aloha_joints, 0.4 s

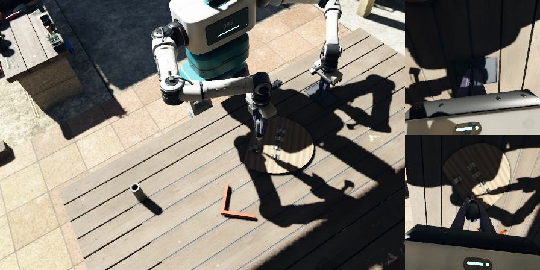R joints 96 24 -95 89 -85 87 -24, 485 -86 183, 0 1 -100, 100 -1 0, 31. L joints 60 65 -77 107 -108 81 -46, 412 338 38, 0 3 -100, -100 -4 0, 8. Torso joints 362. Base. Camera 1113 -584 1287, -54 21 -81, 51 85 -12
[1.045, 1.130, -1.347, 1.865, -1.878, 1.419, -0.794, 0.07, 1.673, 0.422, -1.663, 1.562, -1.477, 1.517, -0.426, 0.24, 0.362, 0.000, 0.000, 0.000]

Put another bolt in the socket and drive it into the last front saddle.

[1.045, 1.130, -1.346, 1.865, -1.877, 1.420, -0.795, 0.07, 1.673, 0.415, -1.662, 1.550, -1.476, 1.521, -0.430, 0.17, 0.363, 0.000, 0.000, 0.000]
